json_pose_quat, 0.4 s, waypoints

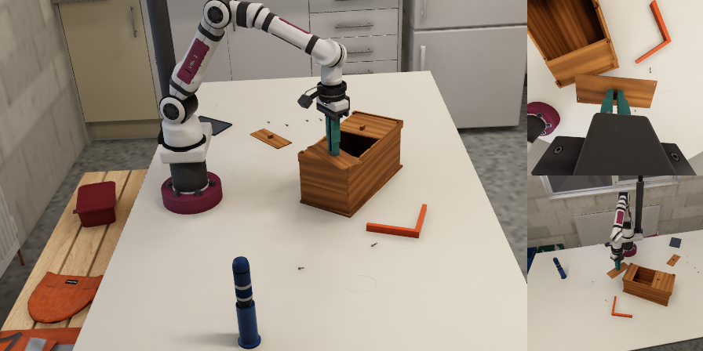R 398 -144 213, 0 -1 -100, 54 -84 1, 7. Camera 363 -1603 975, -8 87 -49, 100 5 -8
{"arm": {"position": [0.398, -0.144, 0.213], "rotation": [0.006, 0.959, 0.282, -0.002], "gripper": 0.007}}

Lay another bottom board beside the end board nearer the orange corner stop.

{"arm": {"position": [0.412, -0.051, 0.221], "rotation": [-0.002, 0.919, 0.394, -0.001], "gripper": 0.000}}
